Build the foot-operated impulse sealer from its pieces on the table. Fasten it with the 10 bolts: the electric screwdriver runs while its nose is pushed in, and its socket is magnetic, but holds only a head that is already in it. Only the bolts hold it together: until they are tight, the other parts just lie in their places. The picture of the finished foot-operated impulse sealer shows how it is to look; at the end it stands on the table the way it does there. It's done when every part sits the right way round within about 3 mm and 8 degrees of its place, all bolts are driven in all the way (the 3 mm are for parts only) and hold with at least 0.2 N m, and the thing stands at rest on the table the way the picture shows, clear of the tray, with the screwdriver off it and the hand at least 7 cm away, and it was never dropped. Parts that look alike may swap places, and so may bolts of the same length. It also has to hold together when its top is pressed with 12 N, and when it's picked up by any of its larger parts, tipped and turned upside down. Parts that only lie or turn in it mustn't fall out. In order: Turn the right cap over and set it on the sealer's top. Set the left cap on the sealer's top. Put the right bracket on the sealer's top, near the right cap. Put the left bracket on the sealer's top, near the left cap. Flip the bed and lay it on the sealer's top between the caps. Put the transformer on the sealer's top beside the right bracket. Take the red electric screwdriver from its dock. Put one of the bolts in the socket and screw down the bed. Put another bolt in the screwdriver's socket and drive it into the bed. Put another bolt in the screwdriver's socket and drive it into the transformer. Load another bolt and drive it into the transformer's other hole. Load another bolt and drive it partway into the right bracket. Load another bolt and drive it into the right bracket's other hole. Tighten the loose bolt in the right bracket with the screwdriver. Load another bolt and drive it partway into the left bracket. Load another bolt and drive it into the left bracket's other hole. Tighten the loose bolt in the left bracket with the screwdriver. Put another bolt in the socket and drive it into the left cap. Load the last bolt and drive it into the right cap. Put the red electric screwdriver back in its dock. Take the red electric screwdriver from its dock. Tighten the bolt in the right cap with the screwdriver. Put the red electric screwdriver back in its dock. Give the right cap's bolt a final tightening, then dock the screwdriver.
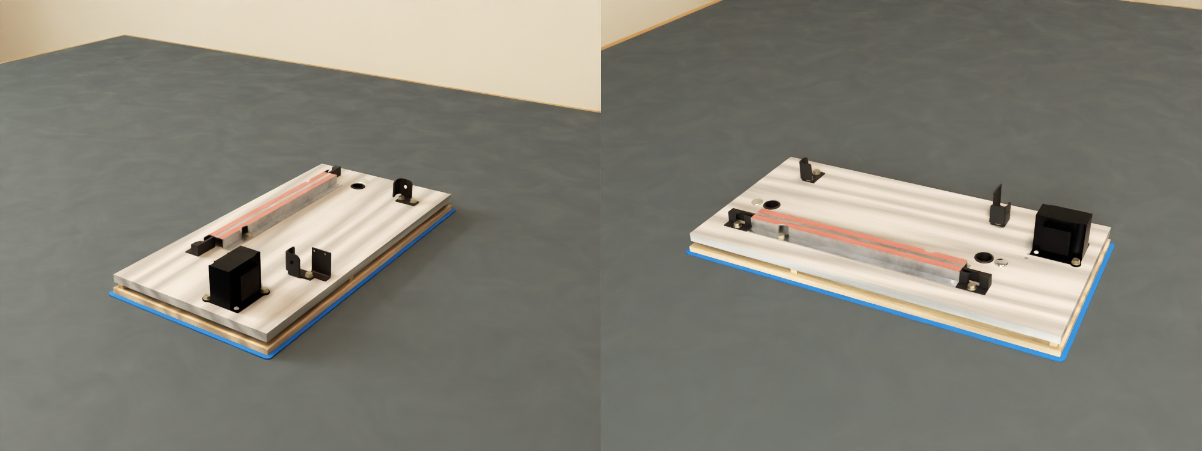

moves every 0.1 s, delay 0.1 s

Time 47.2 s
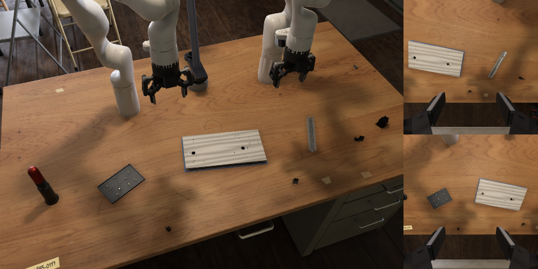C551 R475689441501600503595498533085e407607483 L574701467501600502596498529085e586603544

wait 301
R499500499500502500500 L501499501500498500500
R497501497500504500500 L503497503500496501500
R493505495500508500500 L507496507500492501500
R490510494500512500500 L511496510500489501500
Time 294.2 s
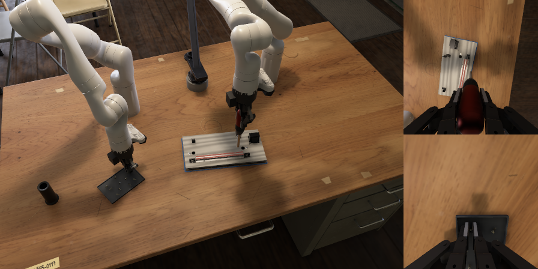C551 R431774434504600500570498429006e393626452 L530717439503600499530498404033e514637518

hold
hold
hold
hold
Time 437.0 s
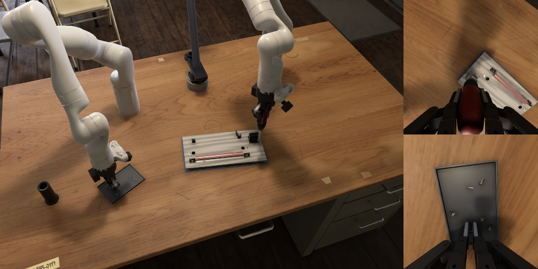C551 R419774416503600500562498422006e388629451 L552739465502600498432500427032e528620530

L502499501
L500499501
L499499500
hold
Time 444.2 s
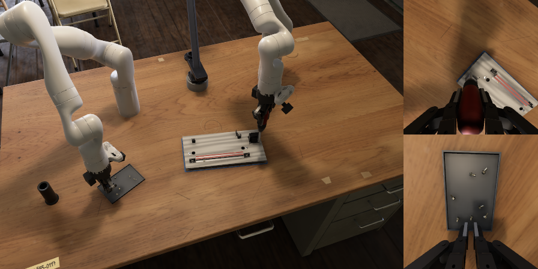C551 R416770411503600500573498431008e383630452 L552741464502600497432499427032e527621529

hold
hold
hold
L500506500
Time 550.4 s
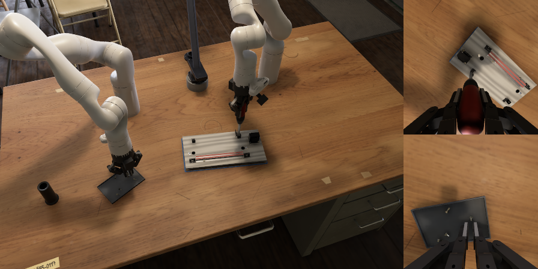C551 R433770428500600503583498556008e376637448 L533740474502600497432499427032e523619542

hold
hold
hold
hold
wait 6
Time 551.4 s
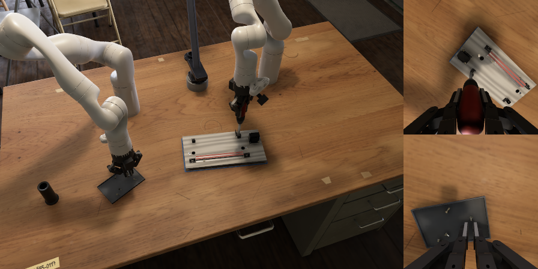C551 R433770428500600503583498556008e376637448 L533740474502600496432499427032e523619542

hold
hold
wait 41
R500502500 L500499500
R500504500500501500500 L500498500
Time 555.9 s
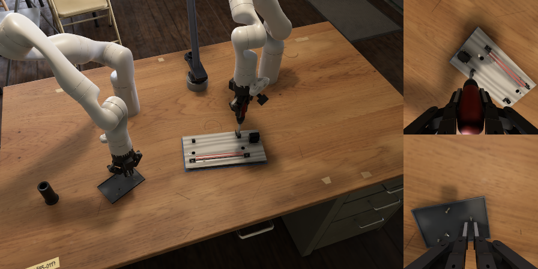C551 R433770428500600503583498556008e376637448 L533740474502600496432499427032e523619542

R500505500500502500500 L500494500
R501506500500503500500 L500490500
R500507500500503500500 L500488500
R500506500 L499489501
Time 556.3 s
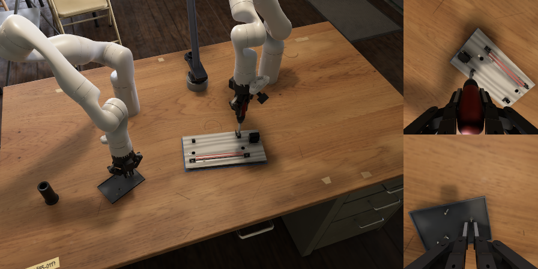C551 R433772428500600503584498554008e377638447 L533738474503600496432499426032e524618544

R500504500 L499490501
R500503500 L499492500
R500502500
L500498500
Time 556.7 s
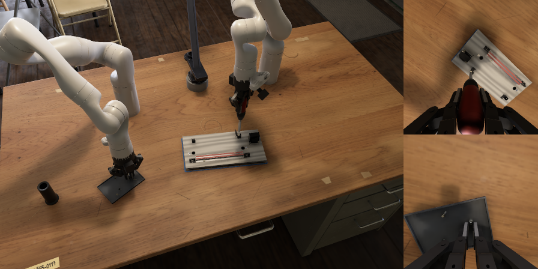C551 R433774428500600503585498553008e378639446 L533734474503600496432499427032e525617545

hold
R500501500500500500495 L500499500
hold
hold
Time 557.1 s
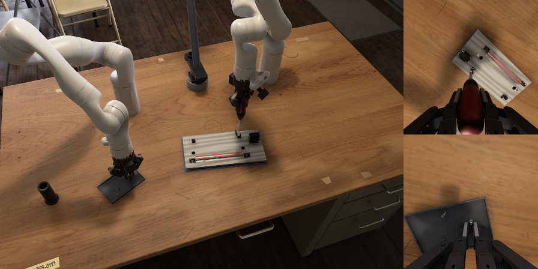C551 R433774428500600503585498553008e378639446 L533734474503600496432499427032e525617545

hold
hold
hold
hold
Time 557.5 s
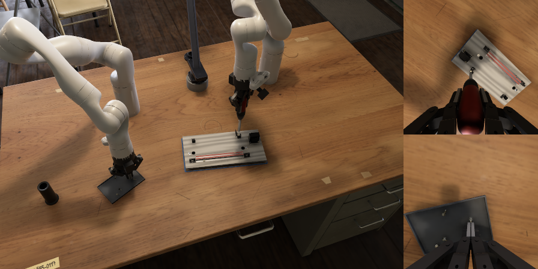C551 R433774428500600503585498553000e378639446 L533734474503600496432499427032e525617545

hold
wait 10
R499504502500500500505
hold
hold
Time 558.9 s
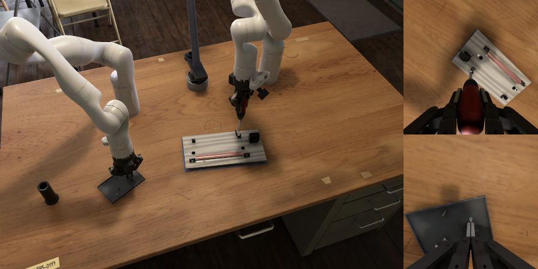C551 R433774428500600503585498553002e378639446 L533734474503600496432499427032e525617545

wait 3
R500501500
R500499500
R500497499
R501495499
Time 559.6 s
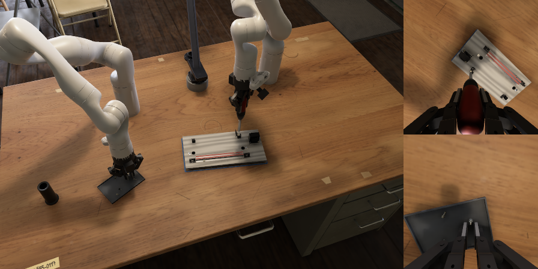C551 R433774428500600503585498553011e378639446 L533734474503600496432499427032e525617545

R501493499
R500494500
R499495500
hold
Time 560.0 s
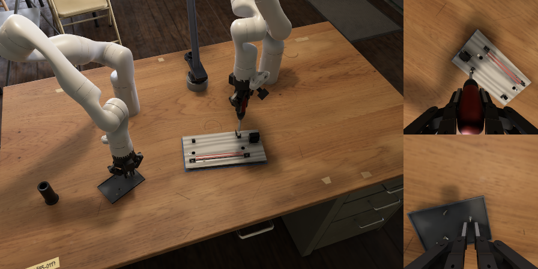C551 R433772428500600503585498553011e378638447 L533734474503600496432499427032e525617545

hold
R500500500
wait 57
R500499500500500500503
R500497500500501500500
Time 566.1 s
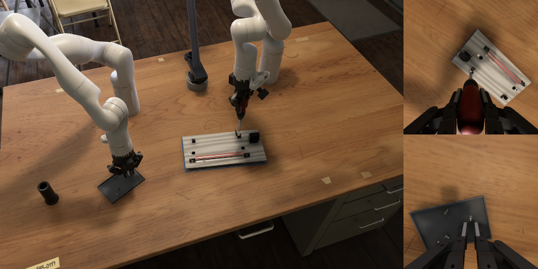C551 R433771428500600503585498553011e377637448 L533734474503600496432499427032e525617545

R500496500
R499496500500501500495
R499496500
R499497500500501500500
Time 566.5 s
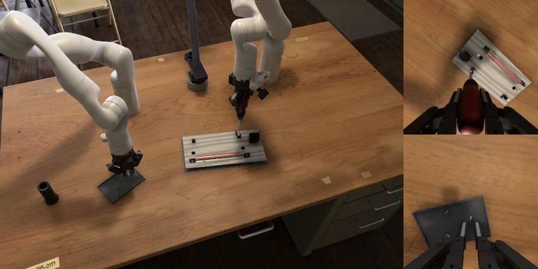C551 R432770428500600503586498552014e377636449 L533734474503600496432499427032e525617545

hold
hold
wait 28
R500502500
R500504500
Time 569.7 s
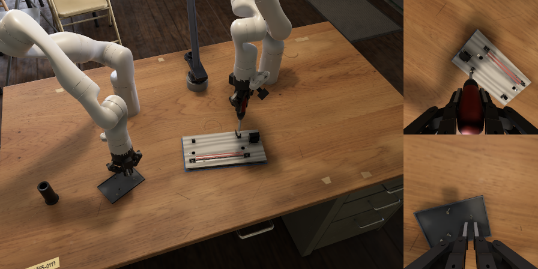C551 R432769428500600503586498551008e377636450 L533734474503600496432499427032e525617545

R500506500
R500508500
R500508500500499500500
R501507501
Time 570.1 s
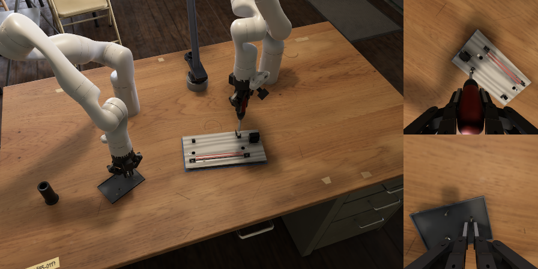C551 R432772428500600503586498551008e377637448 L533734474503600496432499427032e525617545

R500505500
R500504500
R500503500
hold
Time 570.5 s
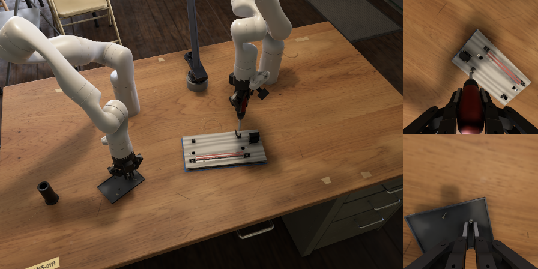C551 R432774428500600503585498552008e378639446 L533734474503600496432499427032e525617545

hold
R500501500500500500495
hold
hold
hold
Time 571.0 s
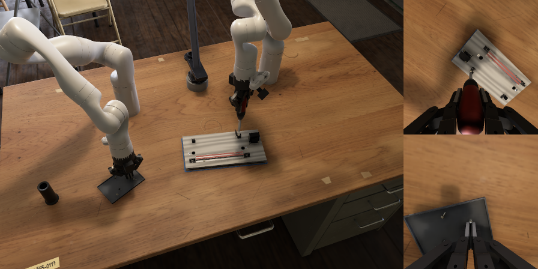C551 R433774428500600503585498552002e378639446 L533734474503600496432499427032e525617545

hold
hold
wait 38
R500499500 L499495499500501500500
R500497500 L498488498500502500500e501499503
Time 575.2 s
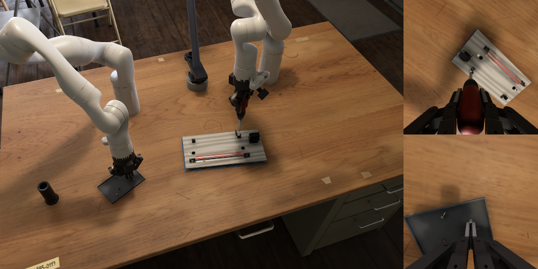C551 R433774428500600503585498552002e378639446 L533734474503600496432499427032e525617545

R502492500501502499500 L494480494500504500500
R504487500503504497500 L490474490500506500500
R508483500505506496500 L484469484500507500500
R513481502508509495500 L479467479500508500500
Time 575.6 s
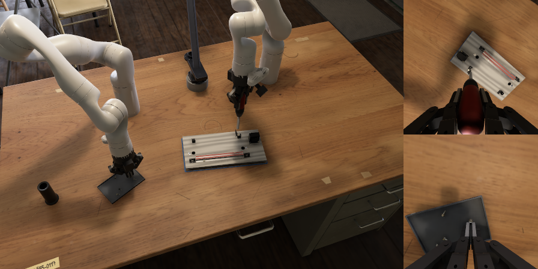C551 R433771428502600505587496549002e376638448 L530726472503600496428499431032e526616547

R520481504510511493500 L475472475501508500500
R525483505511512492500 L473480473501508500500
R527486505512513493500 L475489472500507501500e487515477
R529489505513513493500 L478495473500506501500
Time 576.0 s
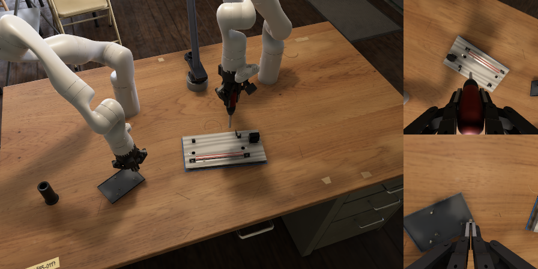C551 R441763430513598516592482534002e372640449 L520715462503600496420500439032e524619540

R531491505514512493500 L483500478500505501500
R531493505514512494500 L487503485499504500500
R532494506515512494500 L492503490499502500500
R533496507515512495500 L494502494
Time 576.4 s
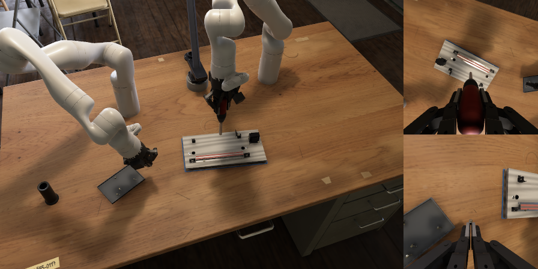C551 R454758431527592530594469512002e372646443 L512714453502600496416500446032e520625532

R532496507515512496500 L498500497500501501500
R532495506515511496500
R531496505515511496500
R532498506516511496500
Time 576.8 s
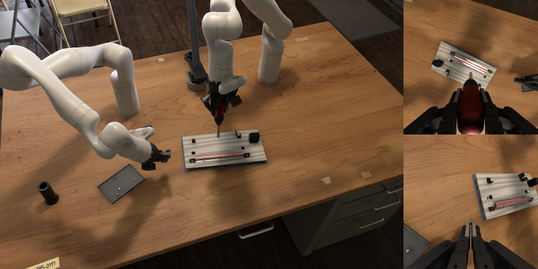C551 R468756434539581543592463488002e375655435 L511715452501600496415499447032e520625530

R532499508516510497500 L500500500
R531498509516510497500
R532498510517509497500
R531500508517509498500
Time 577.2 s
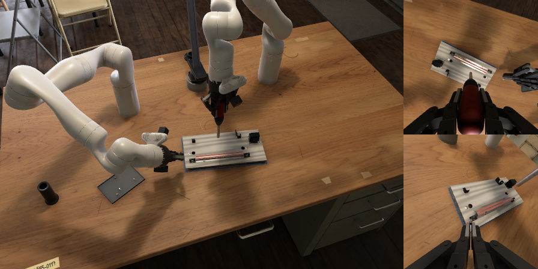C551 R482755437550568554587464466002e379665427 L511715452501600496415499447032e520625531

R532501509517508499500
R532500508517508499500
R532499510518507499500
R531500510518507499500
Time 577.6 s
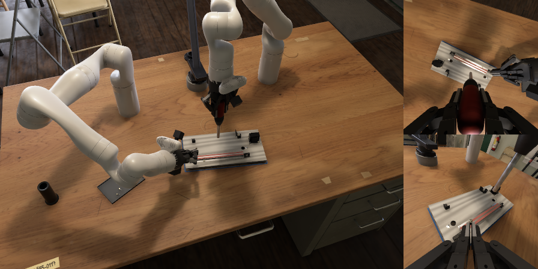C551 R495755440558552563581474447002e385678420 L511715452501600496415499447032e520625531

R529501511517506499500
R527501511516505499500
R523500511514504499500
R518501509511504500500
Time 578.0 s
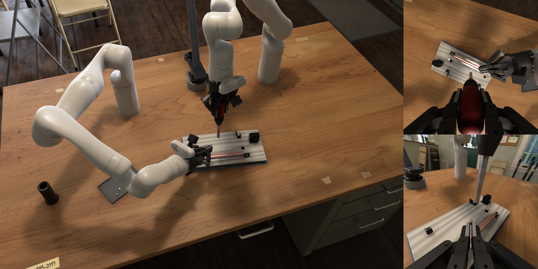C551 R508755444564534569576488436002e391691415 L511715452501600496415499447032e520625531

R512501506508503500500
R507500505505501500500
R503500503503501500500
hold
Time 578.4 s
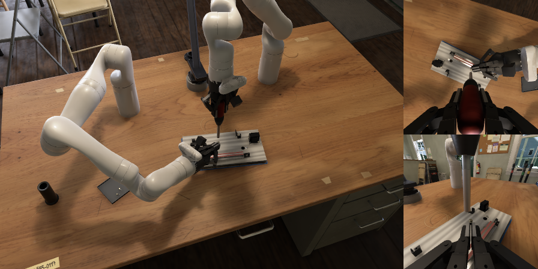C551 R514755447567525570573497432002e394698413 L511715452501600496415499447032e520625530

hold
hold
hold
hold
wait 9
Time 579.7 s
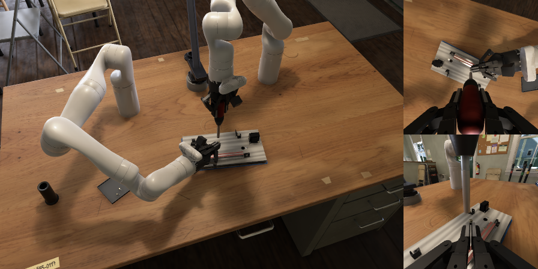C551 R514755447567524570573497431002e394699413 L511715452501600496415499447032e520625530

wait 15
L501502499
L502505497
L503508496
L502508497
L501506499
